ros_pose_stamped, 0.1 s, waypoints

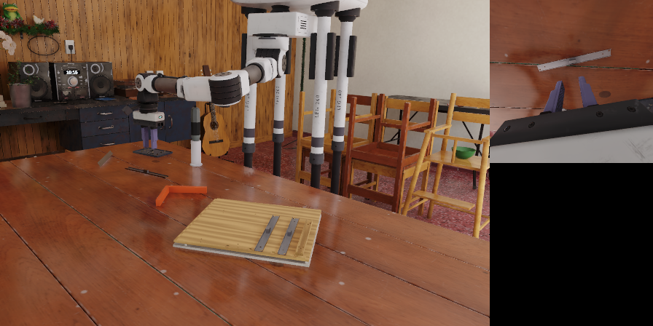R 552 -317 104, 0 0 -100, 1 -100 0, 29. Base. Camera 1598 730 439, -82 -50 -27, -53 85 2
pose: {position: {x: 0.5518, y: -0.3169, z: 0.1042}, orientation: {x: -1.000, y: -0.004, z: -0.001, w: 0.001}}
gripper: {position: 0.0289}
base: {forward: 0.0000, left: 0.0000, turn_left: 0.000}

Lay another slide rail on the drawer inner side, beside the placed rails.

pose: {position: {x: 0.5524, y: -0.3161, z: 0.1041}, orientation: {x: -1.000, y: 0.001, z: 0.000, w: 0.000}}
base: {forward: 0.0001, left: -0.0001, turn_left: 0.000}
